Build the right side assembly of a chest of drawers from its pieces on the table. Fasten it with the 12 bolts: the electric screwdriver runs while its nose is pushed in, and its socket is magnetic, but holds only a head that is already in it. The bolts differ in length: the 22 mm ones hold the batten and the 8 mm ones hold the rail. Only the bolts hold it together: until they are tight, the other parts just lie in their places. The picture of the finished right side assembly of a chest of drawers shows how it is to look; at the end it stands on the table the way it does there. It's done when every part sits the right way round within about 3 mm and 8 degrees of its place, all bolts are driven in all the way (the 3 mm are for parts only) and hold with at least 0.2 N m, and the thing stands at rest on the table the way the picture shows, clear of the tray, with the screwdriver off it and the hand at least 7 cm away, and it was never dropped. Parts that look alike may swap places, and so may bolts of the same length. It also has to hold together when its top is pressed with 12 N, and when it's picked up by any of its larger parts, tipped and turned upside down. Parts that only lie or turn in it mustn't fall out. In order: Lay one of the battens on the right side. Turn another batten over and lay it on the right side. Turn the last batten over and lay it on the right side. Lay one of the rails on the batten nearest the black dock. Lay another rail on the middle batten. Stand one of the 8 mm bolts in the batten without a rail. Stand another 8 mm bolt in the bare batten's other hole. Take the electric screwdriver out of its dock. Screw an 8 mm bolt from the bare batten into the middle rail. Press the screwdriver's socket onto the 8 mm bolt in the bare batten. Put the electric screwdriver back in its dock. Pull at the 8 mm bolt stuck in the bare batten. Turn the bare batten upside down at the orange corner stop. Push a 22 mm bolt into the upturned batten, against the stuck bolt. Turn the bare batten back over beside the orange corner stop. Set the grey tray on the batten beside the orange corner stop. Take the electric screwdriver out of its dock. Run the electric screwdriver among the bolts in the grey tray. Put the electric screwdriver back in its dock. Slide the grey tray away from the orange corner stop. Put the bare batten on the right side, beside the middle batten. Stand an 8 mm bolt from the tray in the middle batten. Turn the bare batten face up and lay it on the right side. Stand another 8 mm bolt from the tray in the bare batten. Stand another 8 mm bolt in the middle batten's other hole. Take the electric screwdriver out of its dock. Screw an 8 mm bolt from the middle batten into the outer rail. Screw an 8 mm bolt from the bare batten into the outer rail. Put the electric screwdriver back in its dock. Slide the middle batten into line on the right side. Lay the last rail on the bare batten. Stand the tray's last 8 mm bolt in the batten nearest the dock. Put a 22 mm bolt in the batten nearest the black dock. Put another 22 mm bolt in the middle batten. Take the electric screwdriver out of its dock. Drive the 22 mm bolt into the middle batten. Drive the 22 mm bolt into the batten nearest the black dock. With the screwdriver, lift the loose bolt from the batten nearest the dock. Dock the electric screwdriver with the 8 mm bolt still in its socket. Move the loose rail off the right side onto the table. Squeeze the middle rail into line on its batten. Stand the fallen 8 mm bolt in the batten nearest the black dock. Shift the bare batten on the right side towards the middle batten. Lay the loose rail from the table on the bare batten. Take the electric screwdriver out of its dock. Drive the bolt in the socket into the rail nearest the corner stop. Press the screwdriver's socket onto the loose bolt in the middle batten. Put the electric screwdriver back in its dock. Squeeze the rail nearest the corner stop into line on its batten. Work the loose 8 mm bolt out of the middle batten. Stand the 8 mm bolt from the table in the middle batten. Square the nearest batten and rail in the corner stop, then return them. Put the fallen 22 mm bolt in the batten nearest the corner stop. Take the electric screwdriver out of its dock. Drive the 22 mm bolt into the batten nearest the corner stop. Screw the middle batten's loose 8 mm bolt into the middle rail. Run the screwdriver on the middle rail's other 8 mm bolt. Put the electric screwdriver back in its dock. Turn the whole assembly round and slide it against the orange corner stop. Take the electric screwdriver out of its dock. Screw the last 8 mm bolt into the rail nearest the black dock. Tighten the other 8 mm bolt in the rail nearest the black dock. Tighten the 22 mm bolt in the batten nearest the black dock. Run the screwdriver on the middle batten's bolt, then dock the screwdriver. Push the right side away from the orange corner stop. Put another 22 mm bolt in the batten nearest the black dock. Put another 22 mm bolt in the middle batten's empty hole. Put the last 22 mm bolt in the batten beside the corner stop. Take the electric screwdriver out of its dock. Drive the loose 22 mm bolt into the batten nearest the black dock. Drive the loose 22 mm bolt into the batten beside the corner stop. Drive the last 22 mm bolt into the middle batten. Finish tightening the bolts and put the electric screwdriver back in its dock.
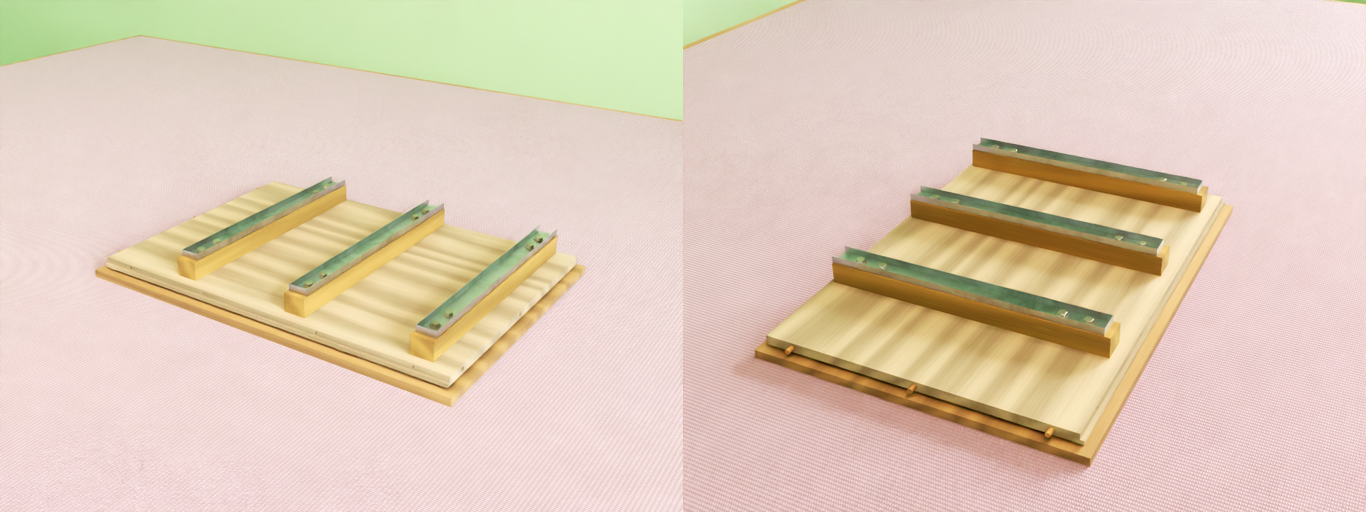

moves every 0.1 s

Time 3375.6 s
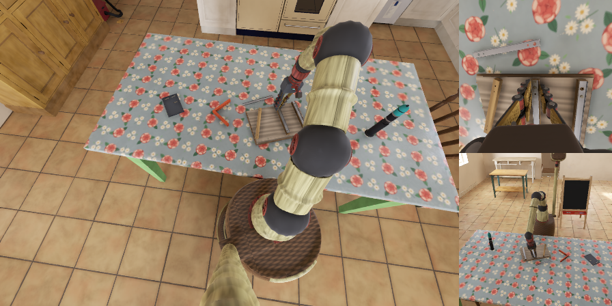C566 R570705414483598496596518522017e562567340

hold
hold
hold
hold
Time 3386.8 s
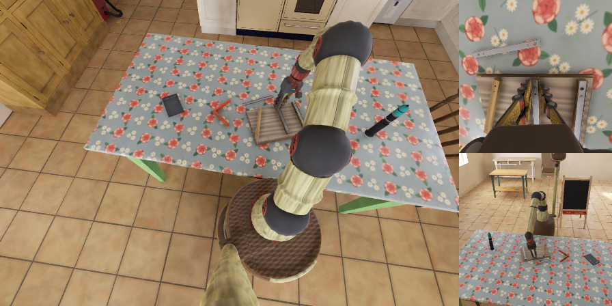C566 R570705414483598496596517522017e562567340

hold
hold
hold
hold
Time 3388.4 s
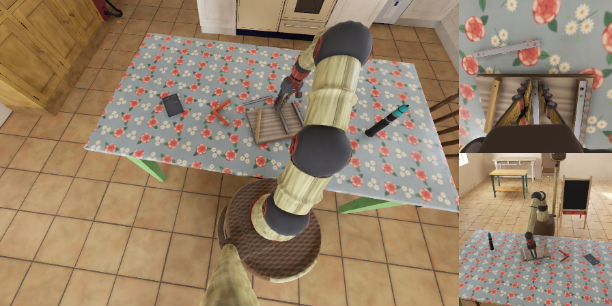C566 R570705414483598496596517522017e562567340

hold
hold
hold
R499497498
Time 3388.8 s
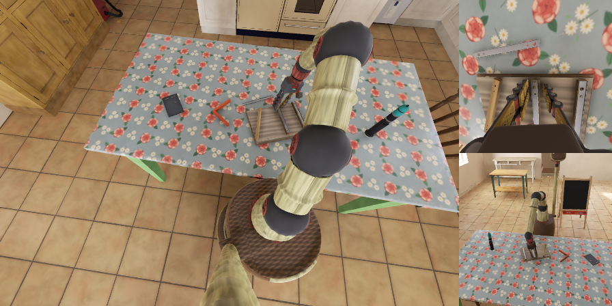C566 R570705414482598496596518522032e562568340

R499496498
R500494499
R501492499
R501490499
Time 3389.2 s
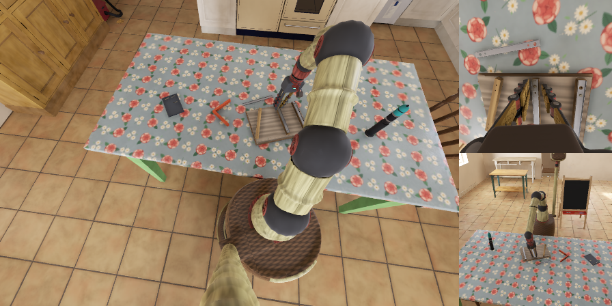C566 R571703414482598496596518522028e562567340

R501488499
R502487500
R502488500
R501491499
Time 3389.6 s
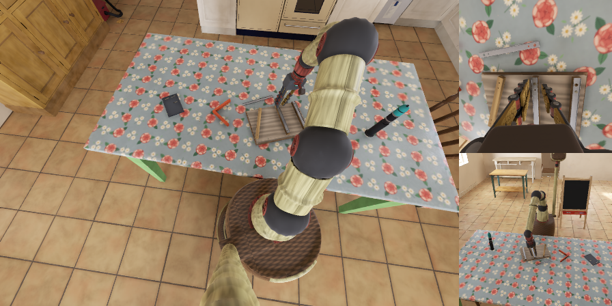C566 R572699415482598496596518522028e562565338

R500493499
hold
hold
hold
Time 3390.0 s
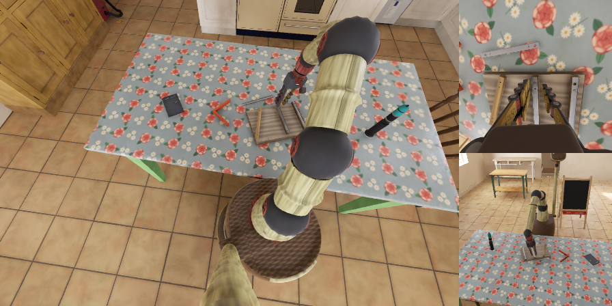C566 R572698415482598496596518522028e562564338

hold
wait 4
R499497499
R499495498
R499492497
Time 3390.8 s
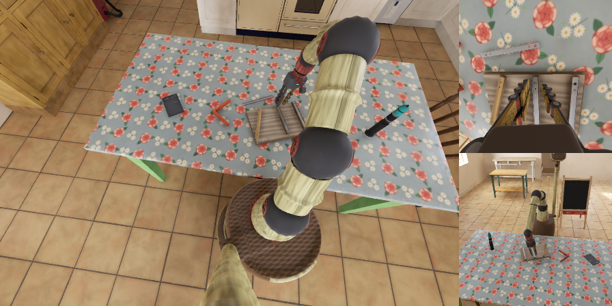C566 R571697414482598496596518522028e562564338

R498490493501499499500
R495488488501496499483
R490489479501493498500
R487492471501490497500
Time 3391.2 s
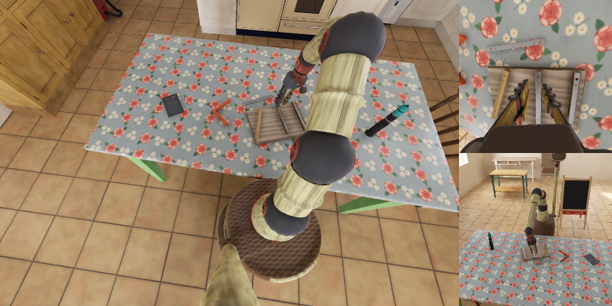C566 R569694410484599496595516528028e560559333

R483495463501487496500
R480498457501485496500
R479500454502484495500
R480501453502484495500
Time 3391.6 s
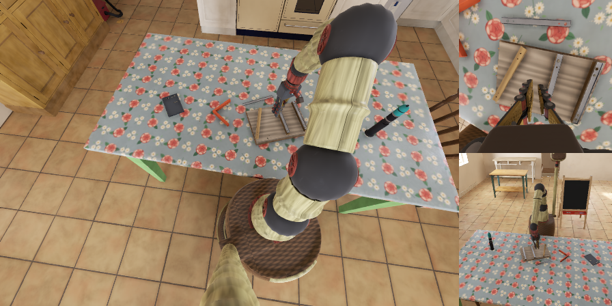C566 R562693393491600497588509547011e553550322

R481502453502484496500
R481503454502484496500
R483504458502486496500
R485505464502488497500
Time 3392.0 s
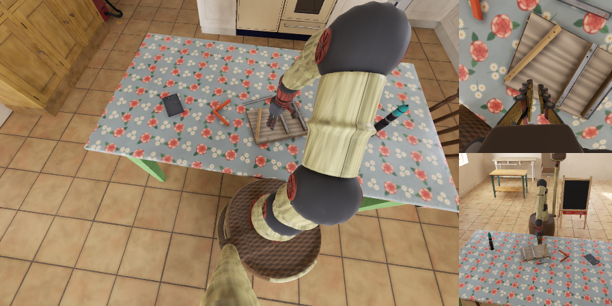C566 R554695375498600500575501566011e547544309

R489508472501491498500
R492509481500494499500
R496508491500497500500
R499506497
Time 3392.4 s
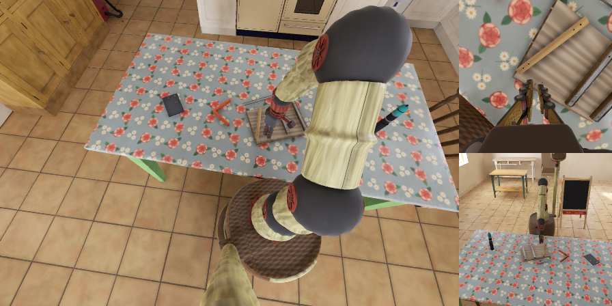C566 R551699366501600501568499573011e545543306

R500503498
hold
R500499499
hold
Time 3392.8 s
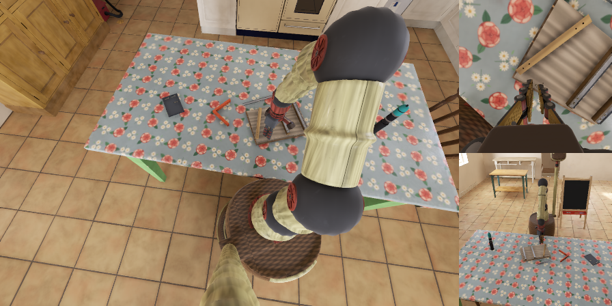C566 R550700366500600501568499573011e545544307

hold
hold
hold
hold
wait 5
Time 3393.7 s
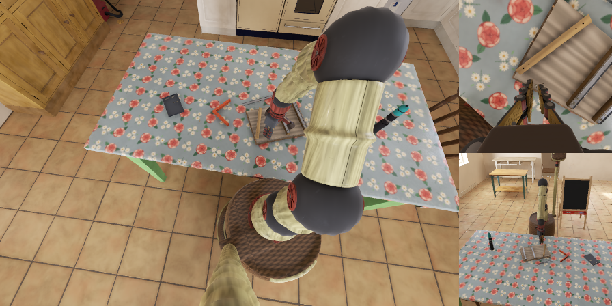C566 R550700366500600501568499573011e545544307

hold
hold
hold
hold
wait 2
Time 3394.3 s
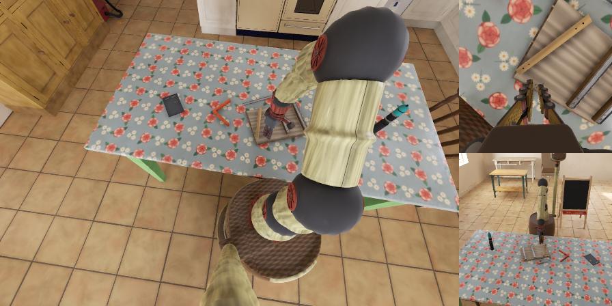C566 R550700366500600501568499573011e545544307

hold
hold
hold
hold
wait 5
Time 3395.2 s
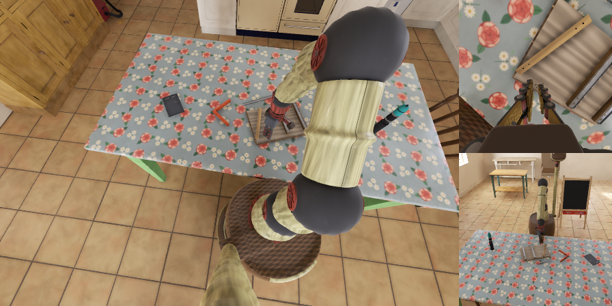C566 R550700366500600501568499573011e545544307

hold
hold
hold
hold
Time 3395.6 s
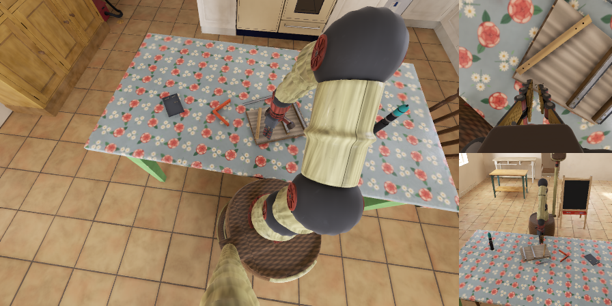C566 R550700366500600501568499573011e545544307

hold
hold
hold
hold
hold
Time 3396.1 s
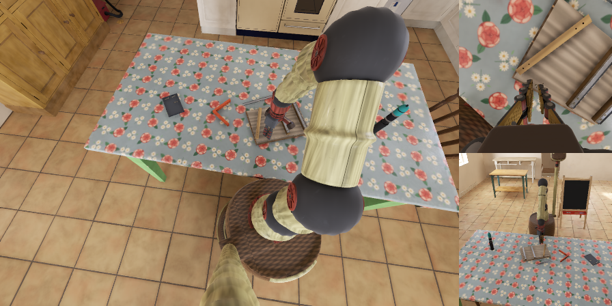C566 R550700366500600501568499573011e545544307

hold
hold
hold
hold
hold
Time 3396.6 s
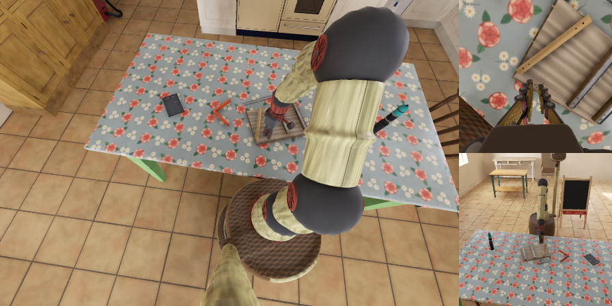C566 R550700366500600501568499573011e545544307

hold
hold
hold
hold
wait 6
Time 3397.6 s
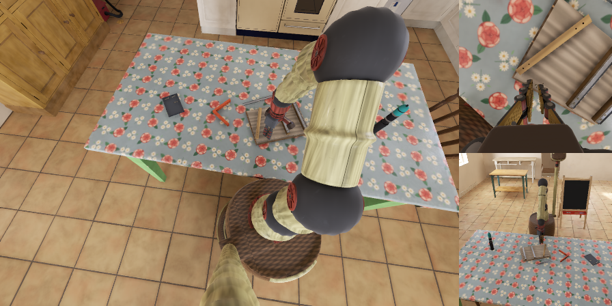C566 R550700366500600501568499573011e545544307

hold
hold
hold
hold
hold
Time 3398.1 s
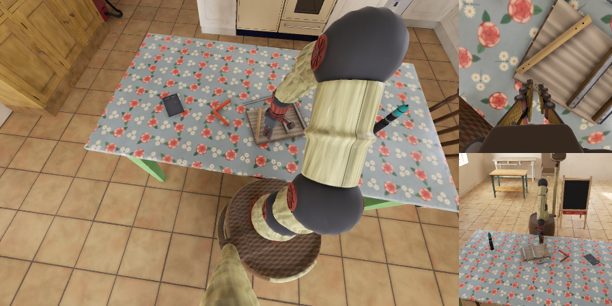C566 R550700366500600501568499573011e545544307

hold
hold
hold
hold
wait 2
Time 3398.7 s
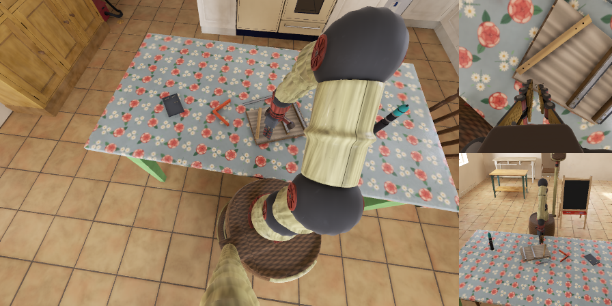C566 R550700366500600501568499573011e545544307

hold
hold
hold
hold
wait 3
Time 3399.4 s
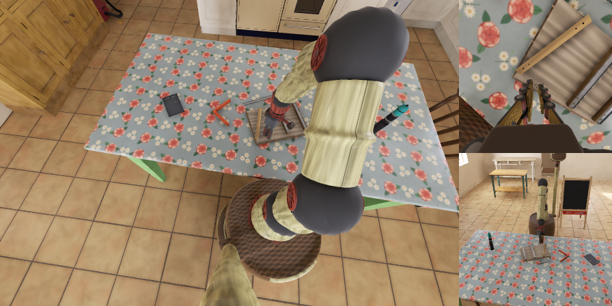C566 R550700366500600501568499573011e545544307

hold
hold
hold
hold
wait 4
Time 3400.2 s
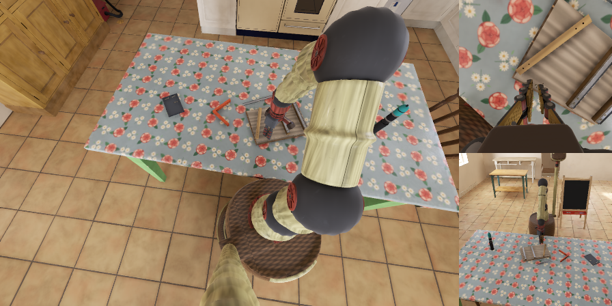C566 R550700366500600501568499573011e545544307

hold
hold
R500500499500499500500
R499502499500498500500
R499504499500497500500
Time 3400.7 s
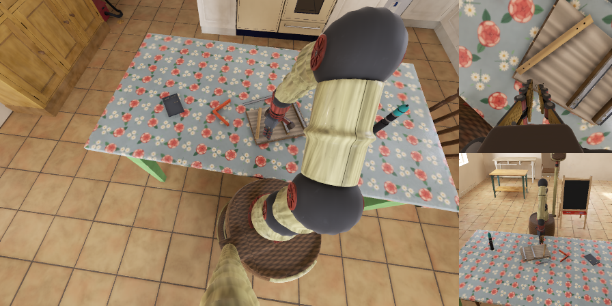C566 R550701366500600501567499574011e545544308

R500505500500496500500
R500506500500495500500
R500507500500495500500
R500507500501496500500
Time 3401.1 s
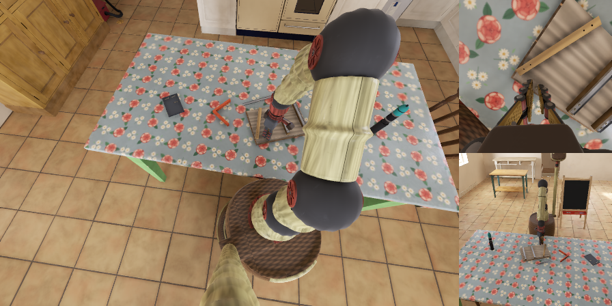C566 R550704366500600501562499578011e546546310

R500505500501498500500
R500503500500499500500
R500502500500499500500
hold
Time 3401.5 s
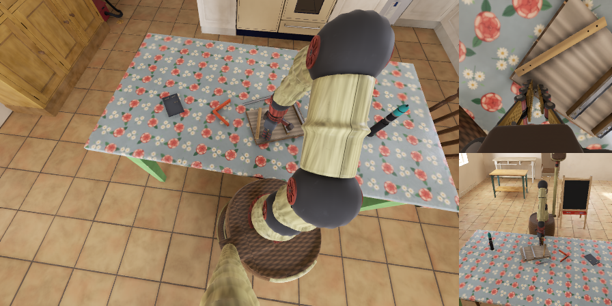C566 R550706367500600501560499580011e546547312

R500500499
hold
hold
hold
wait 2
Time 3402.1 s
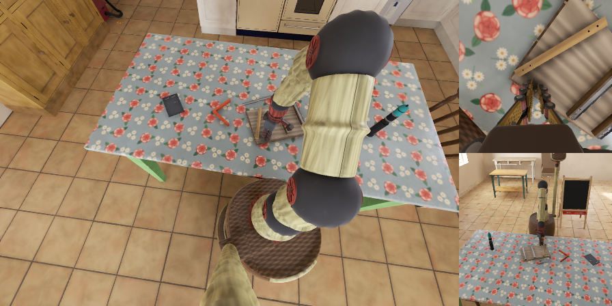C566 R550707367500600501560499580011e546548312

R500499499
R500500498
R500501498
R500501499
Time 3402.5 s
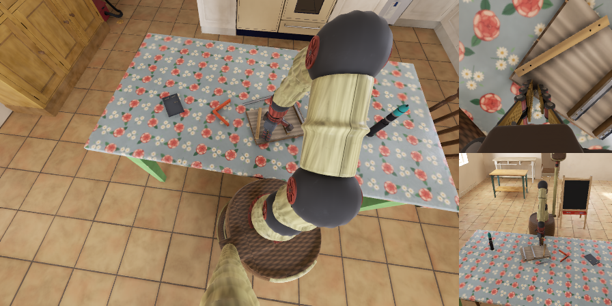C566 R550708366500600501560499580011e546548313

hold
R500500499
R500501498
hold
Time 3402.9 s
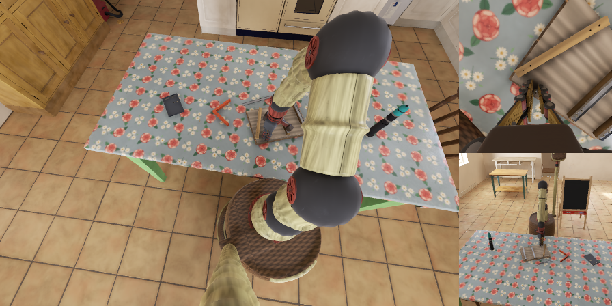C566 R550708367500600501560499580011e546548313

R500499499
hold
hold
hold
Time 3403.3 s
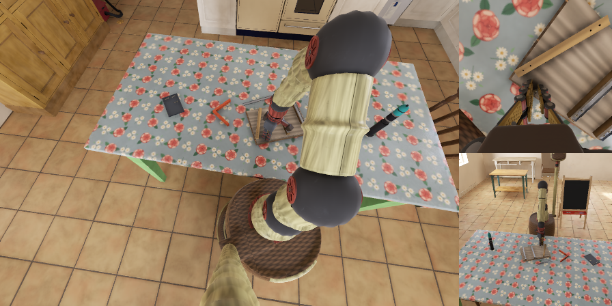C566 R550708367500600501560499580011e546548313

hold
hold
hold
hold
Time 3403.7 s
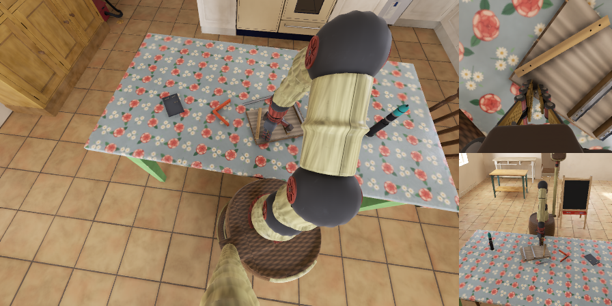C566 R550708367500600501560499580011e546548313

hold
R500499498
hold
hold
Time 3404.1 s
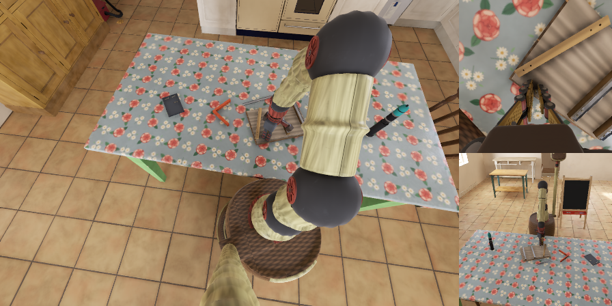C566 R550708366500600501560499580011e546548313

R500498499
hold
hold
hold
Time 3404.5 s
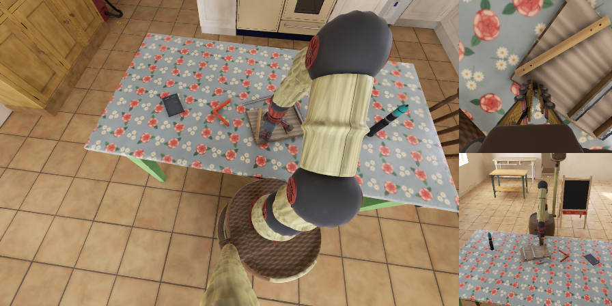C566 R550708366500600501560499580011e546548313

hold
hold
hold
hold
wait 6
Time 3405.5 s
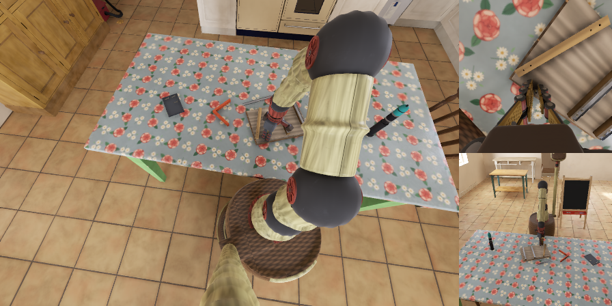C566 R550708366500600501560499580011e546548313

hold
hold
hold
hold
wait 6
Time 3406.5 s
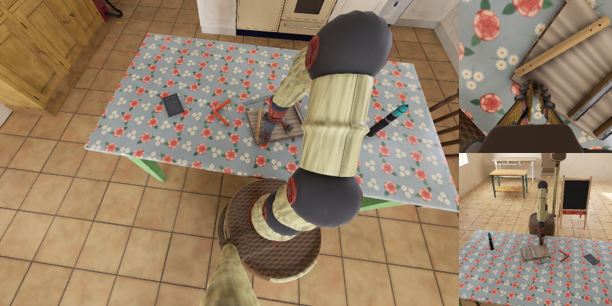C566 R550708366500600501560499580011e546548313

hold
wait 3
R500499499500500500489
hold
hold
